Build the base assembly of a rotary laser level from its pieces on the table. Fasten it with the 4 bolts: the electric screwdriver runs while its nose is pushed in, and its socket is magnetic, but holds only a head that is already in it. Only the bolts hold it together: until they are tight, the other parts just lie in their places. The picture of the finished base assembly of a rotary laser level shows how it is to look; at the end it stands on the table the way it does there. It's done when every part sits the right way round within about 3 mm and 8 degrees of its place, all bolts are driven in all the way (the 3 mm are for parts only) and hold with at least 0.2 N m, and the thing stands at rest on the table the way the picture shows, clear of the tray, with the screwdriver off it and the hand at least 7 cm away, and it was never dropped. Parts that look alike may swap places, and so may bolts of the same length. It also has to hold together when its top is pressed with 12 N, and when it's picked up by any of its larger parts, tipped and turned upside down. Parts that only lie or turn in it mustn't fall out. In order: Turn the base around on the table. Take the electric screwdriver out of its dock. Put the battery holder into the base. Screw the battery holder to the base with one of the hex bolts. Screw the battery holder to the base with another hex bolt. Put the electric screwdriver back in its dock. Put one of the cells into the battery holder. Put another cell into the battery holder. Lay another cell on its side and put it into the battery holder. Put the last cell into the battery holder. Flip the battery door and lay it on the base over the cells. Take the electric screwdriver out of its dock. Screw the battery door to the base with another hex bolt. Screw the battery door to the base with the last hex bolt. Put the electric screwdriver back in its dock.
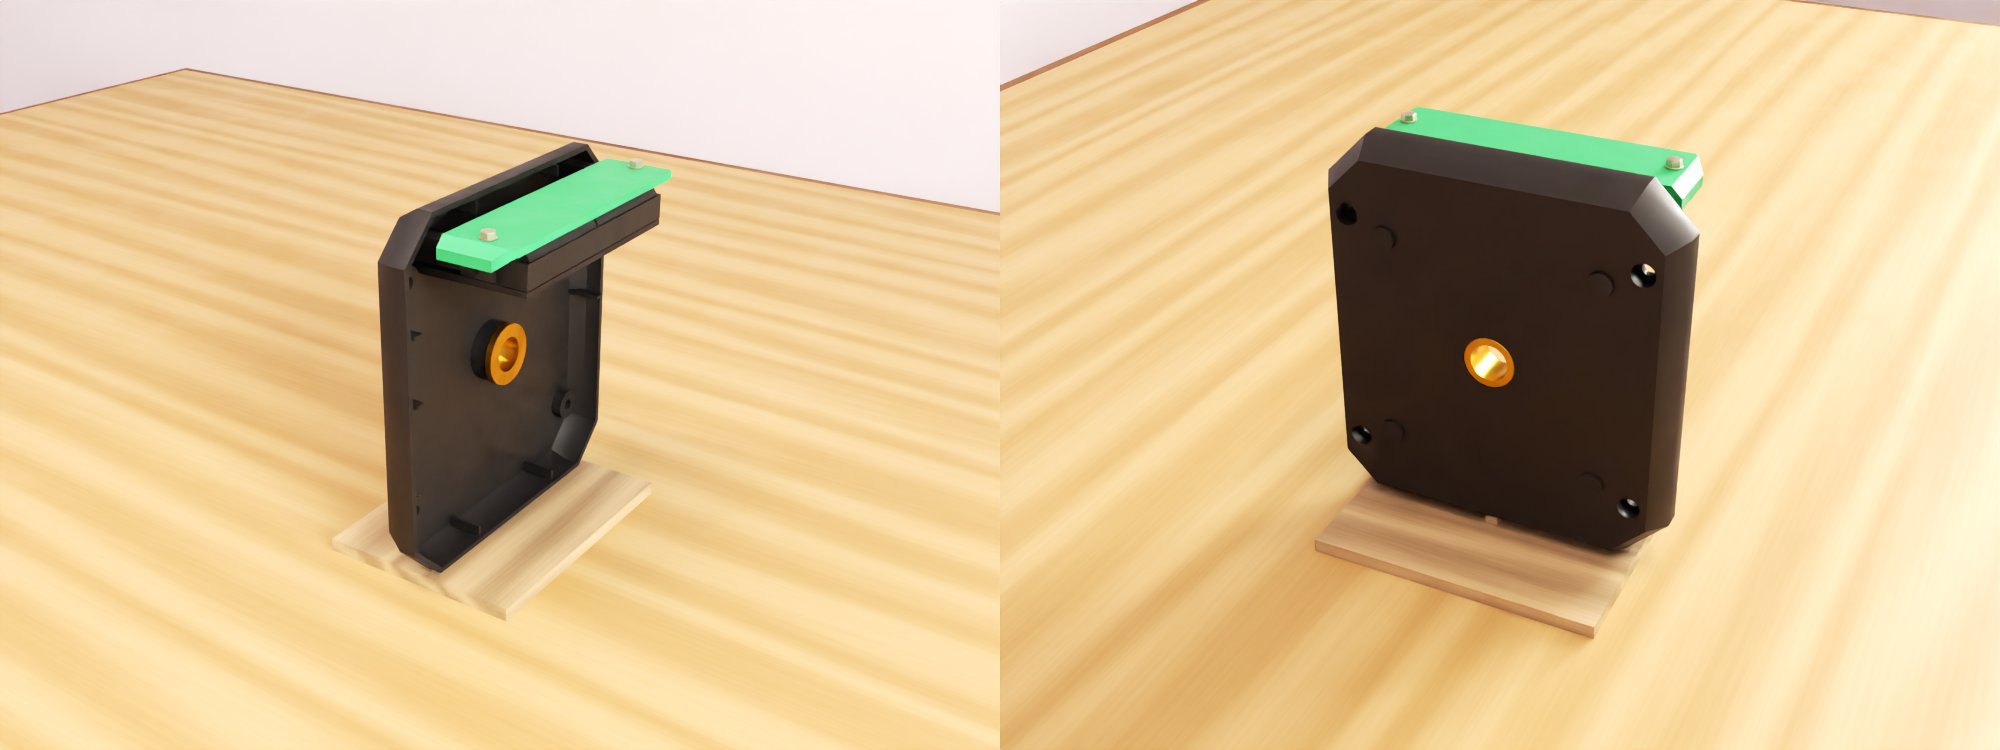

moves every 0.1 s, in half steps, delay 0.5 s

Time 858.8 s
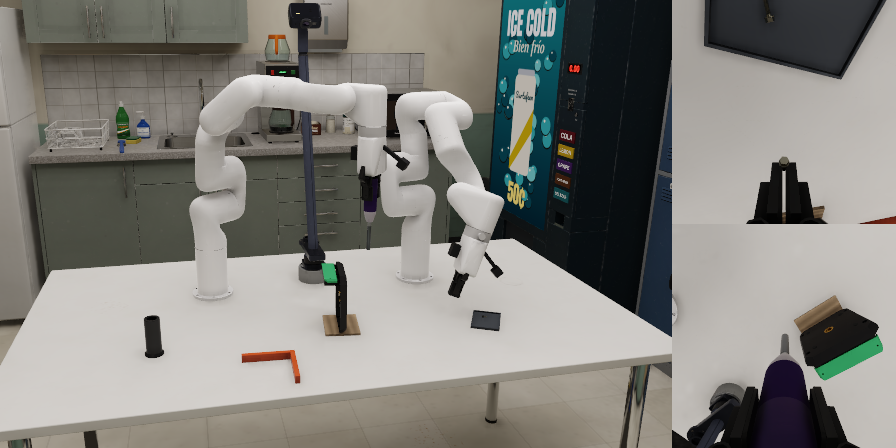C516 R526602689500600500455500411035e424553718 L585670684465593486499485401002e566550766

L463488503469560510500
L463490503469556512500
L459488502469556512500
L458486504467556512500
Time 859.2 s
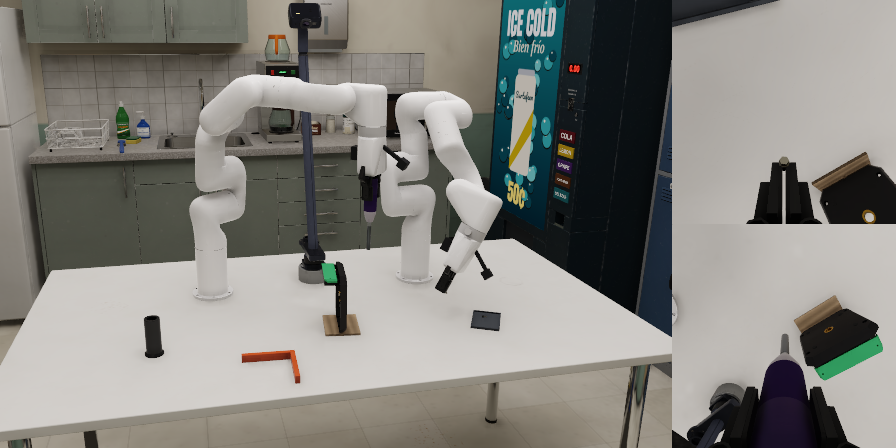C516 R526602689500600500455500411035e424553718 L575667685453588491451466420002e566550767

L458484504465556513500
L460486504462552515500
L460486504462552515500
L460486504460550514500
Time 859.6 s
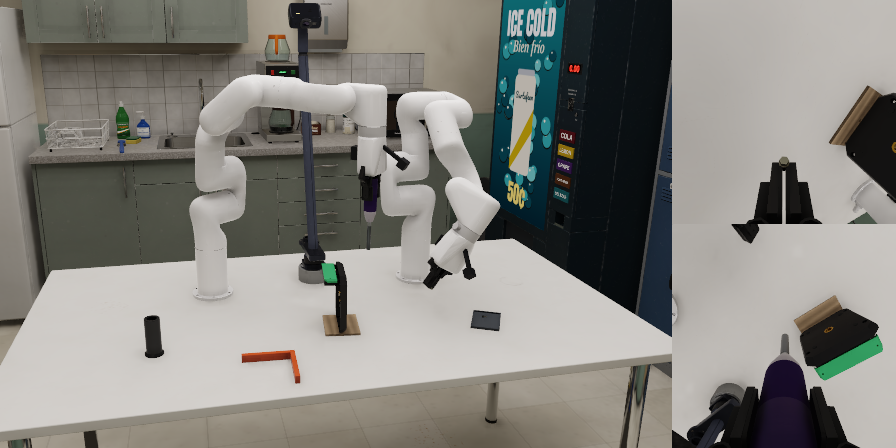C516 R526602689500600500455500411035e424553718 L567665685445583494429449452002e567550767

L460486504458550516500
L460486504458548516500
L460486504456546516500
L460486504454544517500
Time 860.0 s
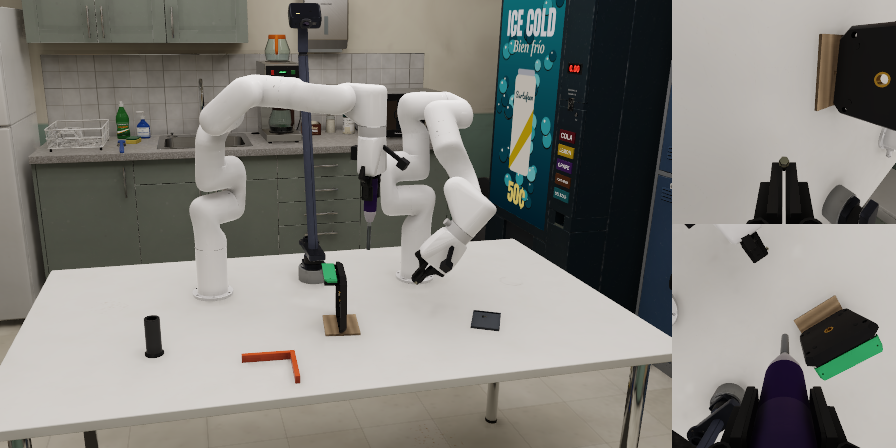C516 R526602689500600500455500411035e424553718 L558662686435576498424435500002e568550767

L460486504454542517500
L460484504453542519500
L462486507453540519500
L462486505451538519500
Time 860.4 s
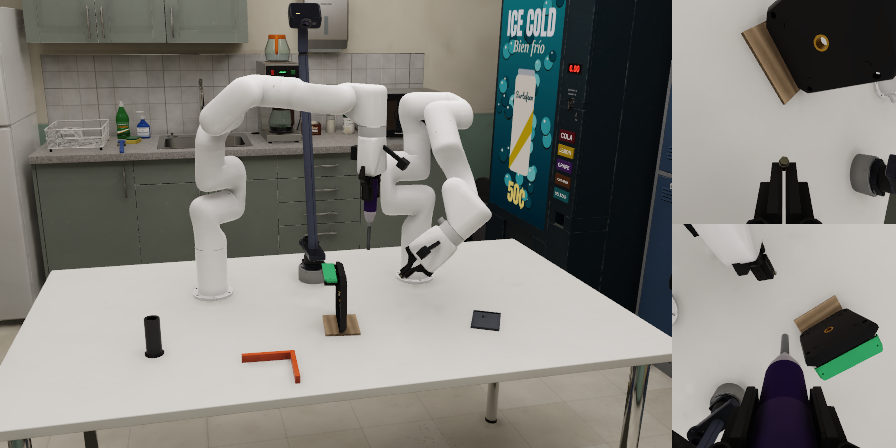C516 R526602689500600500455500411035e424553718 L549658687427568502440435547002e568550765

L464486505454534517500
L469488504458530516500
L475490503464524515500
L479492502471518512500
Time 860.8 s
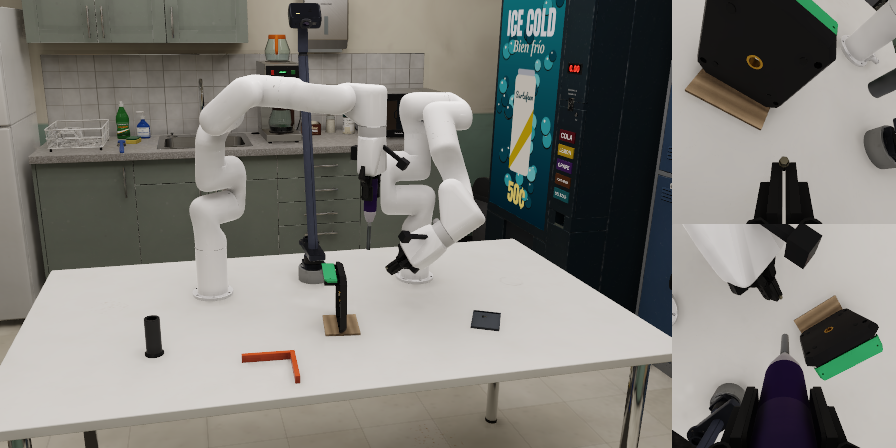C516 R526602689500600500455500411035e424553718 L539655688419558505474457586002e569550763

L485494501478512508500
L492498500489506504500
hold
hold
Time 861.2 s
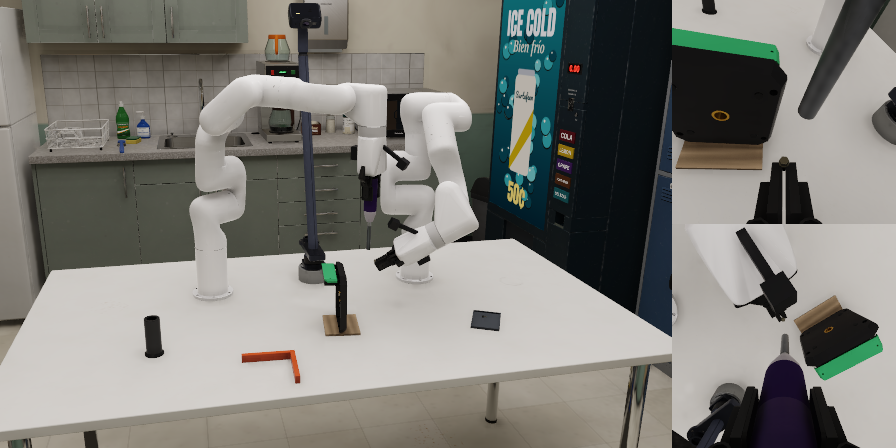C516 R526602689500600500455500411035e424553718 L532652689414551507498483599002e569550762

hold
hold
hold
hold
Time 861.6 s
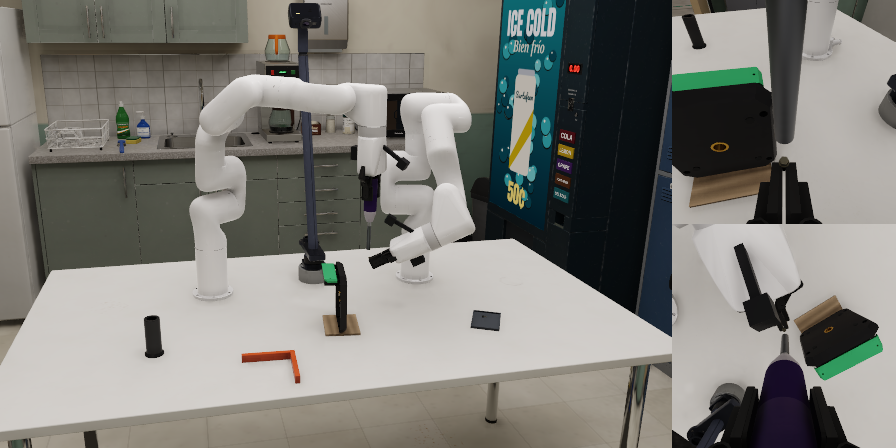C516 R526602689500600500455500411035e424553718 L529651689412546508509500600002e569550761

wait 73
R500502500
R500510500
R500514500
R500512500
R500510500
R500510500500498500500
R498508500500468500500 L500498500
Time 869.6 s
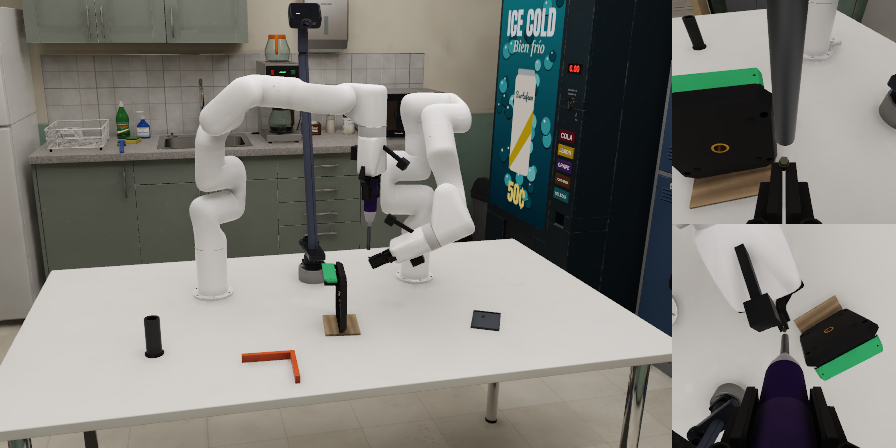C516 R526603689500600500455500411035e424553718 L529651689412546508509500600002e569550761

R498502500500426500500
R500498502500400500500 L500500500
R500500502500396500500
R498500500500460500500
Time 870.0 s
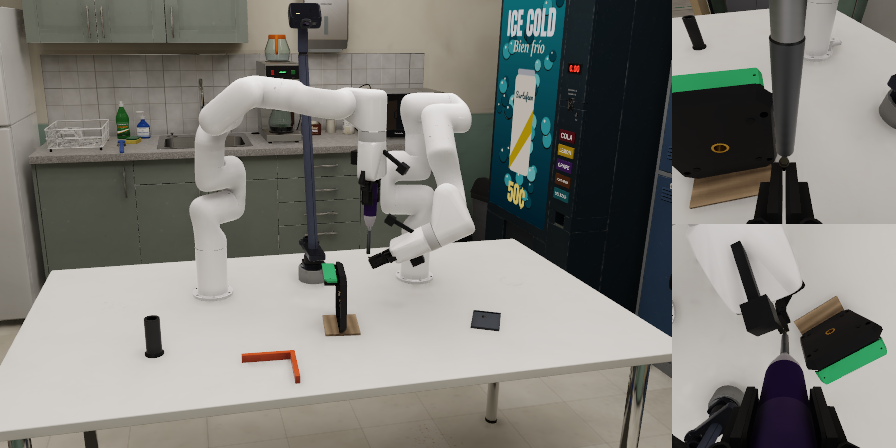C516 R526606689500600500455500411035e424553718 L529651689412546508509500600002e569550761

R498500498500544500500
R502498500500592500500
R502500500500604500500
R500498498500604500500
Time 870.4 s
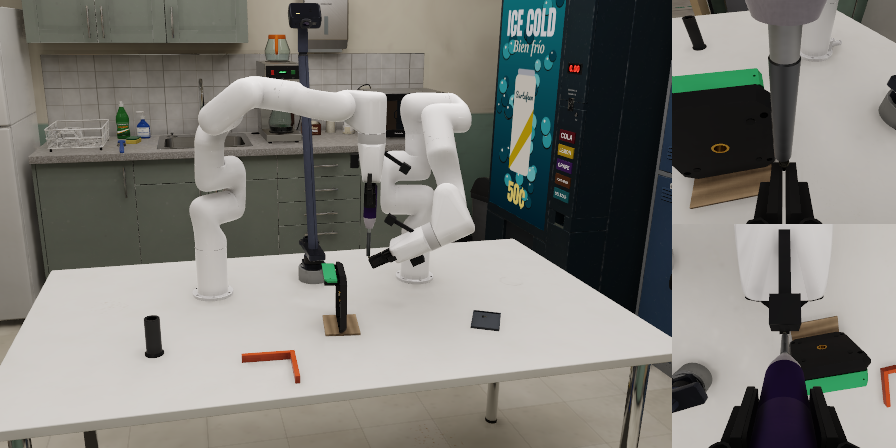C516 R526607689500600500501500400035e423552719 L529651689412546508509500600002e569550761

R498500498500604500500
R500500500500594500500
R500500500500574500500
R500500500500516500500
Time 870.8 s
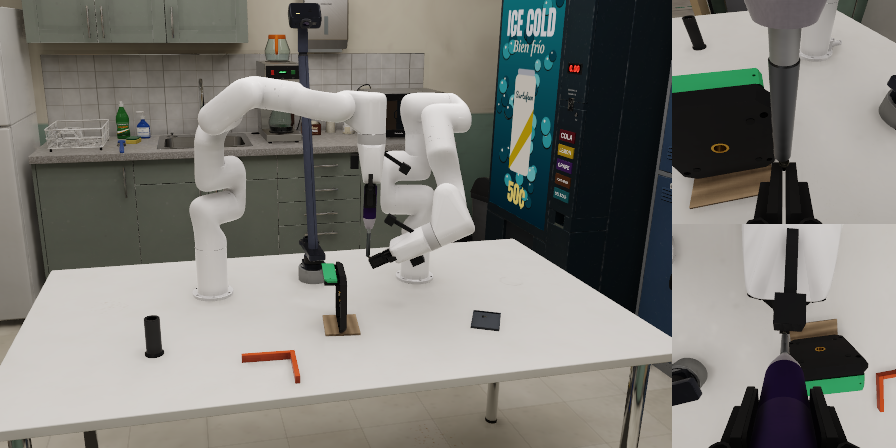C516 R526607689500600500486500401035e423552719 L529651689412546508509500600002e569550761

R500500500500446500500
R500500502500438500500
R500500500500472500500
hold
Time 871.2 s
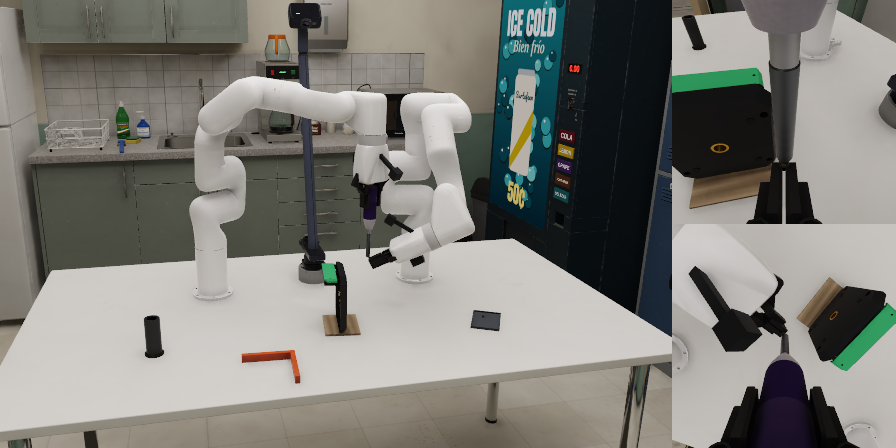C516 R525608689499600500421499438035e423552719 L529651689412546508509500600002e569550761

hold
hold
hold
hold
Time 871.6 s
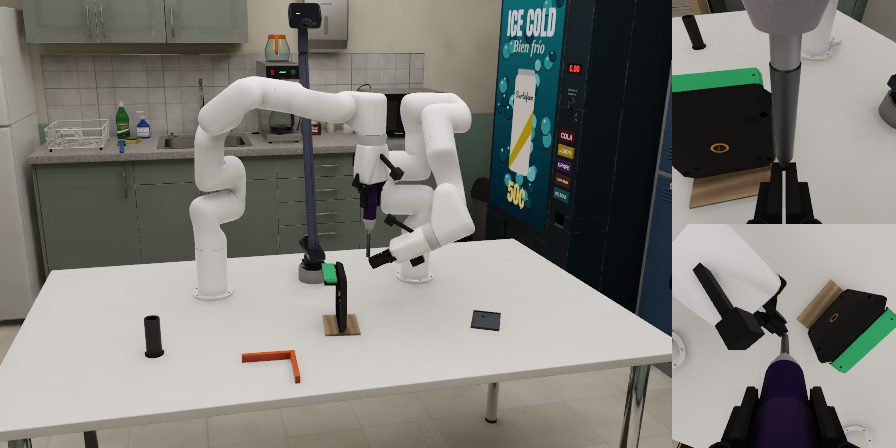C516 R525608689500600500433499426035e423552719 L529651689412546508509500600002e569550761

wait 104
R500498500
R500494500
R500488500
R500482500
R502478500
R506480501
R506484501
R502488500
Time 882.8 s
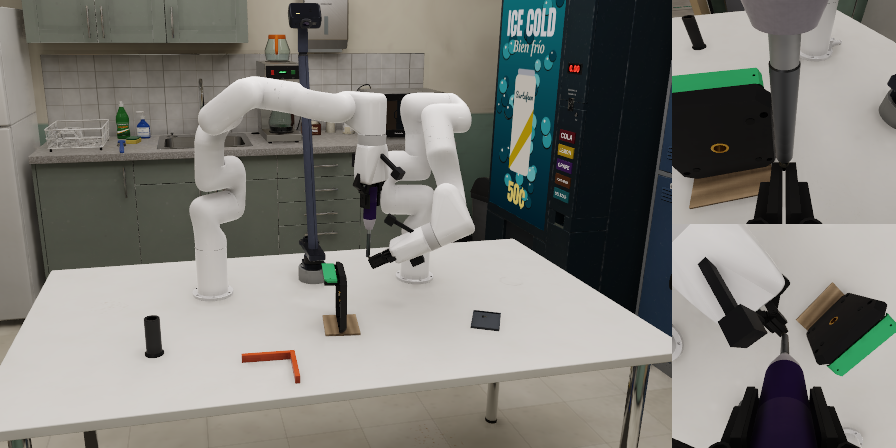C516 R525608689499600500433499425035e423552719 L529651689412546508509500600002e569550761

hold
hold
hold
hold
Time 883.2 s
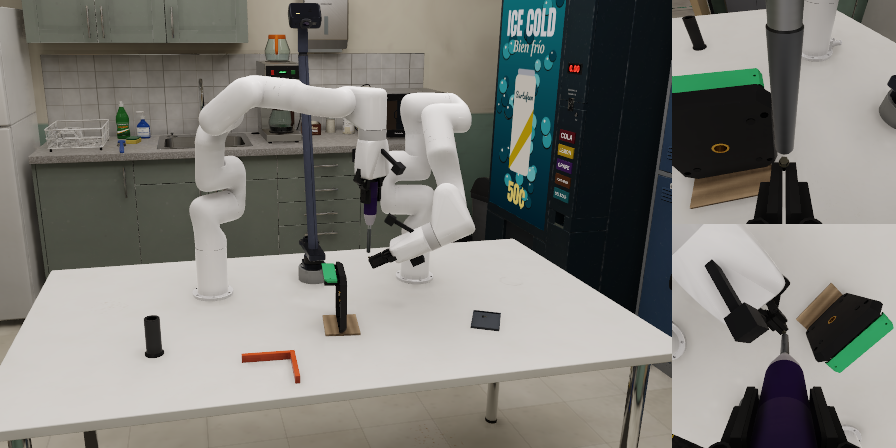C516 R526604689500600500433500425035e424553718 L529651689412546508509500600002e569550761

hold
hold
hold
hold
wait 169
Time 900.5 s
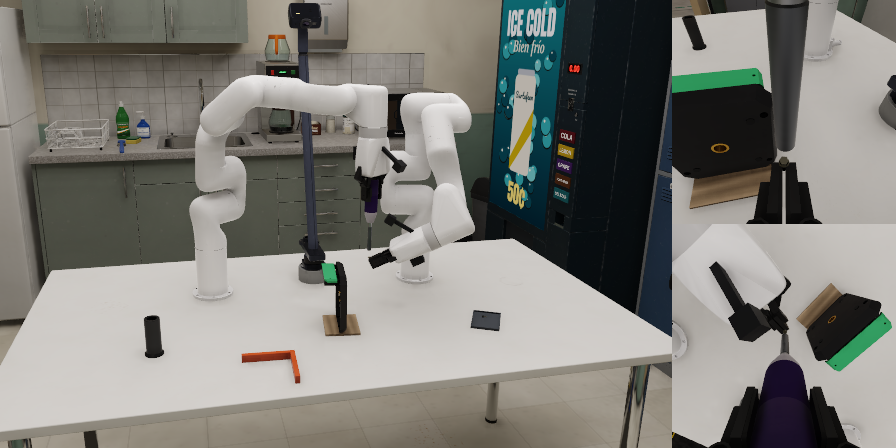C516 R526603689499600500433499425035e424553718 L529651689412546508509500600002e569550761

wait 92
R500502498
R502510498
R500514498
R500514502
R500512502
R500510502500496500500
R500506502500464500500
R500502502500422500500
R500498502500398500500
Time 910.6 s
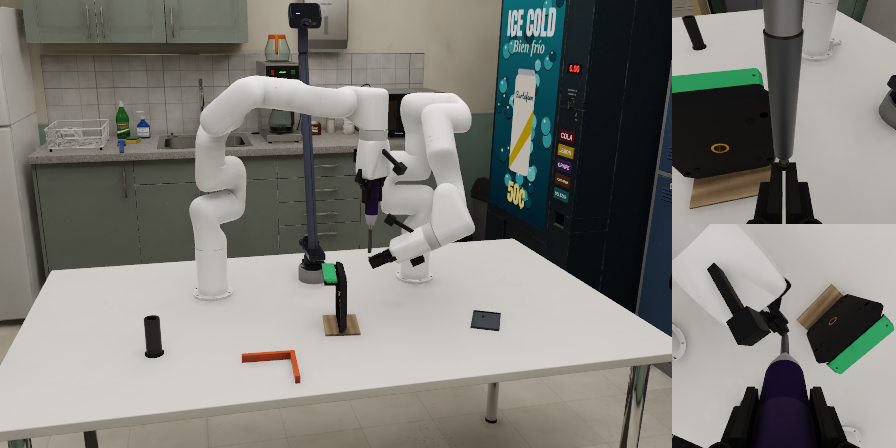C516 R526605689499600500433499425035e424553718 L529651689412546508509500600002e569550761

R500500500500404500500
R500498500500470500500
R500498500500550500500
R500500498500594500500
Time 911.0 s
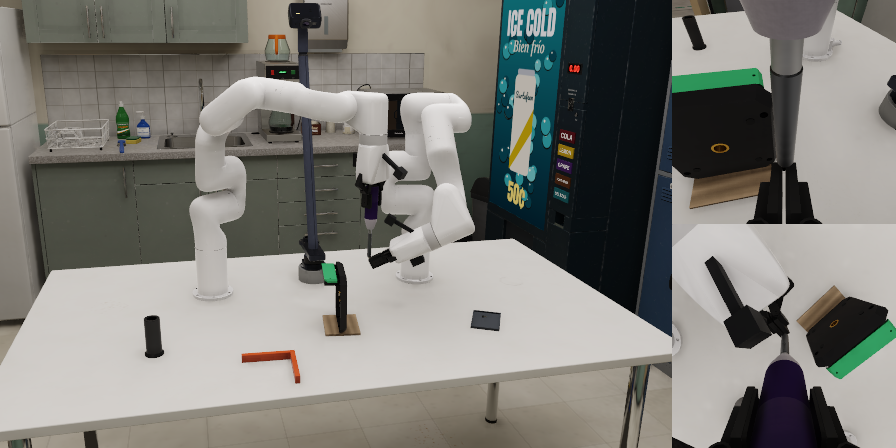C516 R526608689499600500442499419035e424553718 L529651689412546508509500600002e569550761

R500500498500604500500
R500500498500606500500
R498500498500602500500
R498500498500590500500
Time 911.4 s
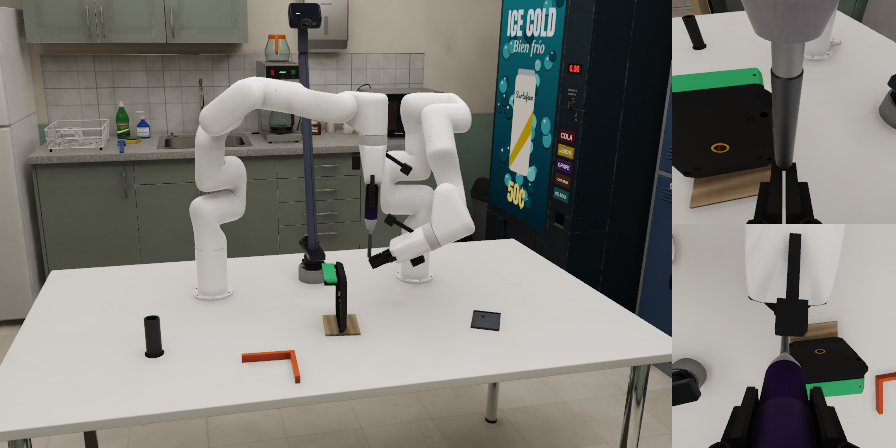C516 R526608689500600500487500401035e424553718 L529651689412546508509500600002e569550761

R498502500500572500500
R500502500500510500500
R500502500500442500500
R502502500500440500500
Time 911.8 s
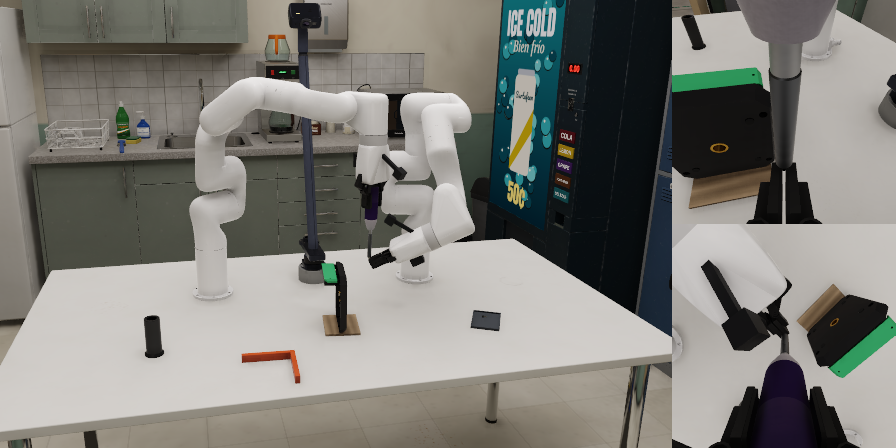C516 R526608689499600499427499432035e424553718 L529651689412546508509500600002e569550761

hold
R500500500500494500500
hold
hold
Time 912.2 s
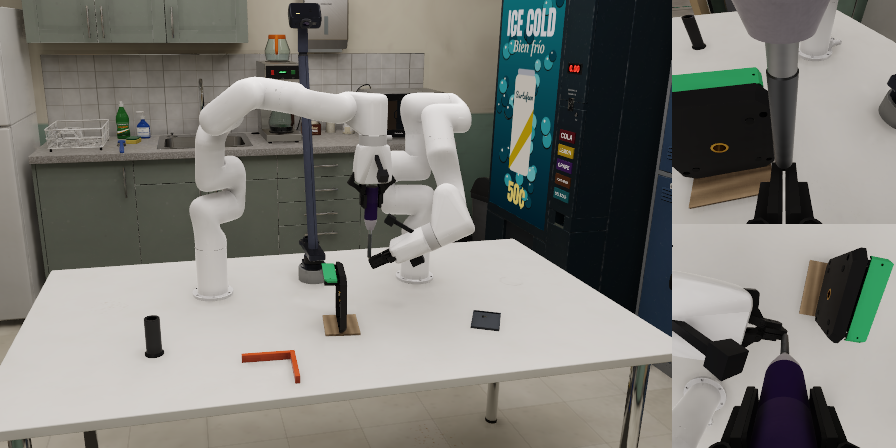C516 R526608689499600500405499469035e424553718 L529651689412546508509500600002e569550761

hold
hold
hold
hold
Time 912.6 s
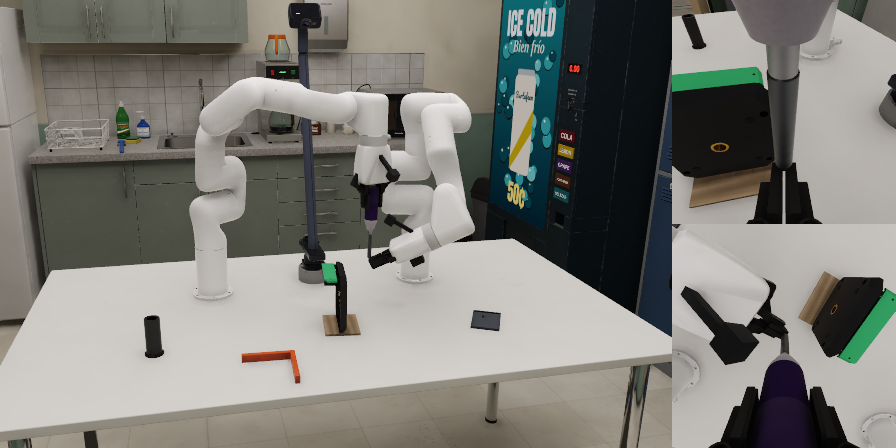C516 R526608689499600500417499445035e424553718 L529651689412546508509500600001e569550761

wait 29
L502498500500502502500
hold
hold
L500498500
hold
hold
hold
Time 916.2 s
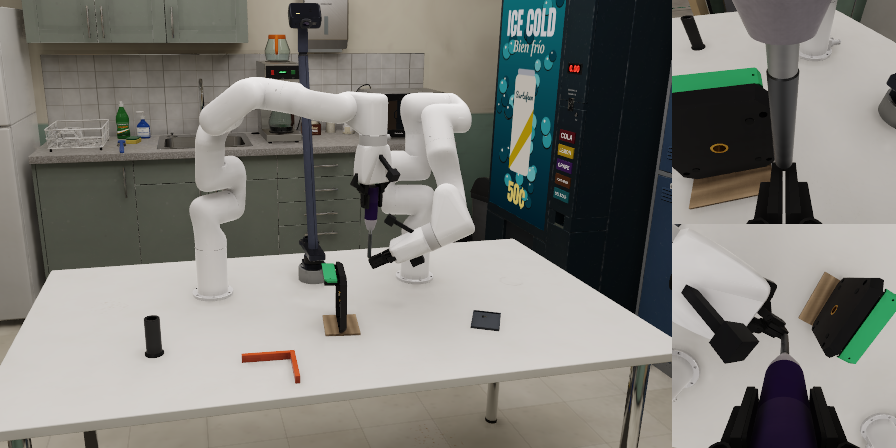C516 R526608689500600500417499445035e424553718 L529651689412546509510500600001e569550760

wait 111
R500496500
R500494500
R500496500
R500500500500512500500
R498500500500552500500 L500500500
R498500500500588500500
R498500500500604500500
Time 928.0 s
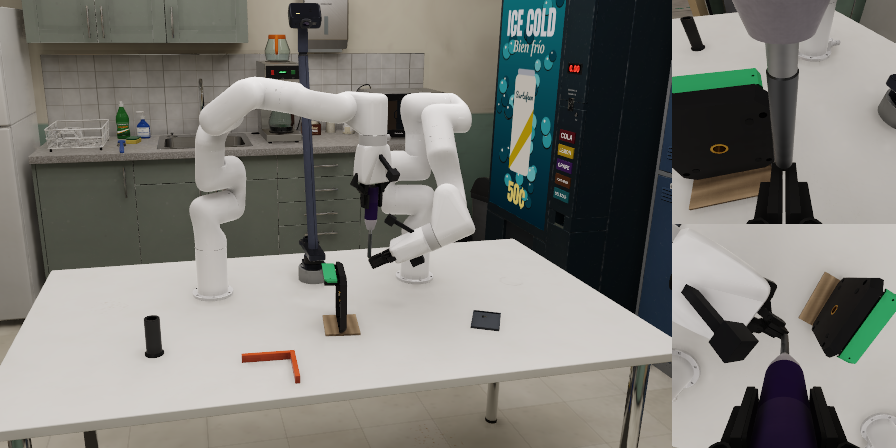C516 R526608689499600500417499445035e424553718 L529651689411546509510500600001e569550760

R498498500500578500500
R500498500500498500500
R502500500500428500500
R502500502502400502500
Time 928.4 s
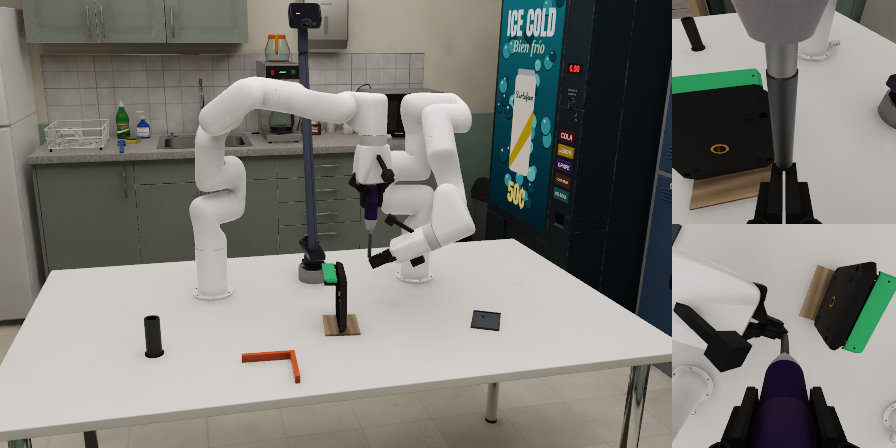C516 R526608689500600500405499469035e424553718 L529651689411546509510500600002e569550760

R500498502502394500500
R500500502500394500500
R502500502500400500500
R502500502500412500500
